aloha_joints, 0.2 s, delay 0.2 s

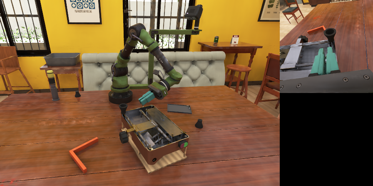R joints -28 32 22 111 -101 114 -68, 351 104 157, 35 -84 -41, -92 -38 0, 8. Camera 1075 -6 535, -90 12 -42, 13 99 1
[-0.487, 0.564, 0.392, 1.929, -1.769, 1.993, -1.188, 0.09]

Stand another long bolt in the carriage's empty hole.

[-0.493, 0.590, 0.365, 1.947, -1.805, 1.993, -1.161, 0.00]
